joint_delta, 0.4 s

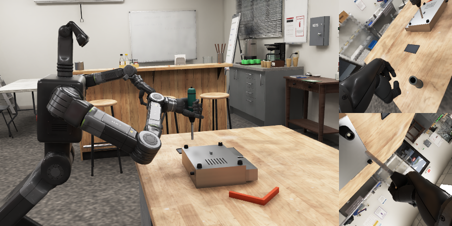R joints 62 13 -61 105 -13 -80 -33, 611 -38 999, 82 -57 -10, 55 82 -19, 0, tips 37 64 102, 19 34 73, 5 32 73, -9 28 69, -21 27 68. L joints 109 93 -93 107 103 -65 -16, 420 434 964, 0 -1 -100, -87 49 0, 4, tips 17 -33 107, 18 -61 108, 6 -43 74, -10 -40 66, -21 -39 59. Torso joints 228. Base. Camera 179 -1571 1303, 17 97 -19, 98 -18 -4

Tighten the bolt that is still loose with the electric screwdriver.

R563398523241455537546500t497502499i503511482m501512483r498514482l498513478 L500501500501500500500499t500500500i500500500m500499499r500500500l500500500 B500500500
